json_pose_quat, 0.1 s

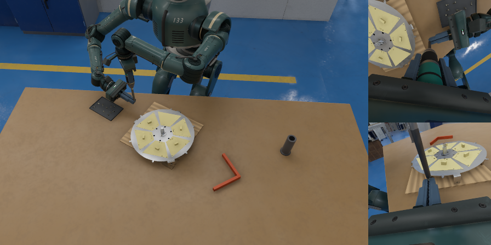R 402 -21 78, -8 97 -24, 100 8 1, 2. L 404 -9 243, 0 0 -100, -52 -86 0, 36. Base. Camera 1065 728 1173, -50 -34 -80, -56 83 0
{"right": {"position": [0.402, -0.021, 0.078], "rotation": [0.451, -0.533, -0.581, -0.419], "gripper": 0.002}, "left": {"position": [0.404, -0.009, 0.243], "rotation": [0.000, -0.963, 0.269, -0.001], "gripper": 0.036}, "base": [0.000, 0.000, 0.000]}

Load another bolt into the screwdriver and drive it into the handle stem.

{"right": {"position": [0.402, -0.021, 0.079], "rotation": [0.451, -0.532, -0.580, -0.420], "gripper": 0.000}, "left": {"position": [0.403, -0.010, 0.243], "rotation": [0.000, -0.937, 0.349, -0.001], "gripper": 0.022}}
